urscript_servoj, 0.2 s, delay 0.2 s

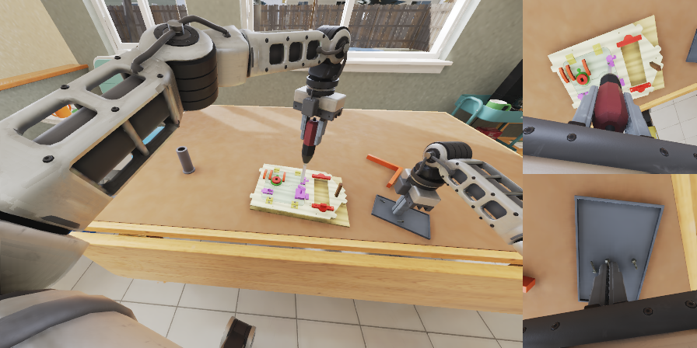R joints 61 28 -52 59 -124 95 107, 567 -260 15, 0 0 -100, -100 -7 0, 2. L joints 105 3 -106 45 -69 90 16, 573 42 207, 1 -1 -100, -42 -91 1, 34. Torso joints 338. Base. Head 20 42. Camera 119 28 458, 70 25 -67, 34 -94 0
servoj([1.0628, 0.4889, -0.9123, 1.0303, -2.1563, 1.6535, 1.8710]) # right
rq_move(251) # right
servoj([1.8397, 0.0464, -1.8460, 0.7850, -1.1964, 1.5680, 0.2708]) # left
rq_move(176) # left
set_torso([0.338])
set_base([0.000, 0.000, 0.0000])
set_head([0.3419, 0.7322])

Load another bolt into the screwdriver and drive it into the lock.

servoj([1.0618, 0.4879, -0.9129, 1.0261, -2.1567, 1.6498, 1.8690]) # right
rq_move(255) # right
servoj([1.8303, 0.0490, -1.8489, 0.7917, -1.2010, 1.5572, 0.2738]) # left
rq_move(254) # left
set_base([0.000, 0.000, 0.0001])
